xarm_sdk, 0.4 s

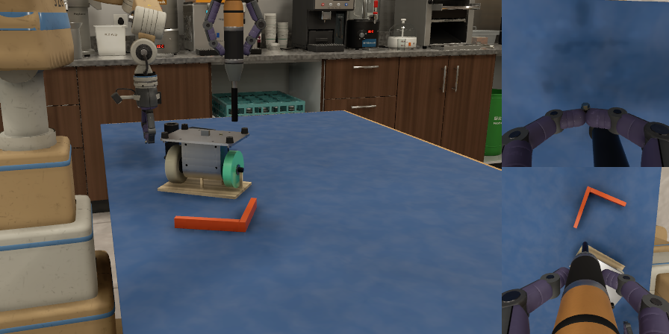R 419 -341 1076, 0 1 -100, -99 13 0, 30, tips 0 -23 146, 0 23 146. L 291 47 812, 1 -1 -100, -6 100 -1, 0, tips 0 8 129, 0 -7 130. Base. Camera 153 -1349 1139, 27 92 -27, 96 -29 0
right.set_servo_cartesian([419.4, -340.9, 1075.7, 179.8, 0.3, -97.4])
right.set_gripper_position(200)
right.move_thumb(0.0, -23.4, 146.0)
right.move_index(0.0, 22.8, 146.4)
left.set_servo_cartesian([291.2, 47.1, 811.9, -179.6, 0.3, -176.6])
left.set_gripper_position(0)
left.move_thumb(0.0, 7.9, 129.3)
left.move_index(0.0, -6.5, 130.2)
base.move(0.0, 0.0, 0.0)

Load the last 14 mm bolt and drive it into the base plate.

right.set_servo_cartesian([419.1, -340.9, 1076.6, 179.8, 0.3, -97.4])
right.set_gripper_position(98)
right.move_thumb(0.0, 1.5, 135.4)
right.move_index(0.0, -12.2, 129.4)
left.set_servo_cartesian([286.4, 47.7, 824.6, -179.7, 0.0, -176.7])
left.move_thumb(0.0, 2.3, 125.5)
left.move_index(0.0, 2.3, 125.1)
